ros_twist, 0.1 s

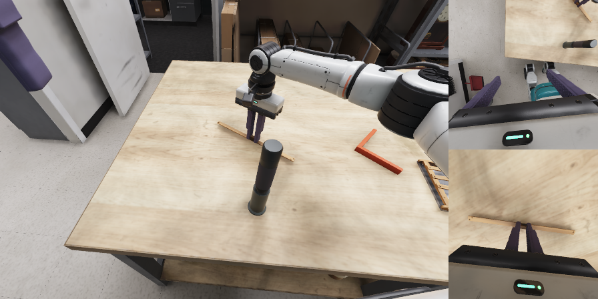R 601 -187 29, 1 0 -100, 73 69 0, 17. L 325 184 415, 0 1 -100, 0 -100 -1, 128. Base. Camera 148 -13 490, 66 -11 -74, -16 -99 0

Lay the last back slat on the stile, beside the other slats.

right_twist: {linear: {x: -0.002, y: -0.007, z: 0.106}, angular: {x: 0.00, y: 0.00, z: 0.00}}
right_gripper: {position: 0.000}
left_twist: {linear: {x: 0.000, y: 0.000, z: 0.000}, angular: {x: 0.00, y: 0.00, z: 0.00}}
left_gripper: {position: 0.128}
cmd_vel: {linear: {x: 0.000, y: 0.000}, angular: {z: 0.00}}
